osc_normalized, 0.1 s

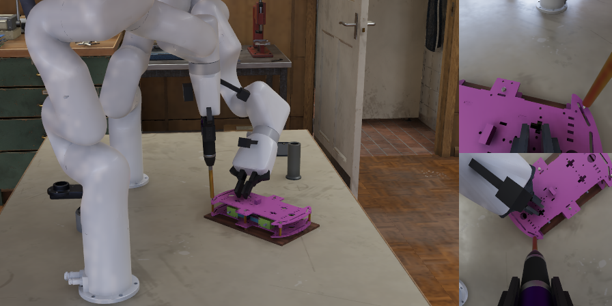R 288 15 248, 5 9 -99, 6 -99 -9, 31. L 382 45 76, -42 -64 -65, -84 55 0, 12. Camera 208 -1636 709, 8 95 -30, 100 -8 0

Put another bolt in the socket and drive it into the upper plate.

[0.016, 0.028, 0.001, -0.028, 0.022, 0.002, 0.57, 0.000, 0.001, 0.000, 0.000, 0.000, 0.000, 0.73]
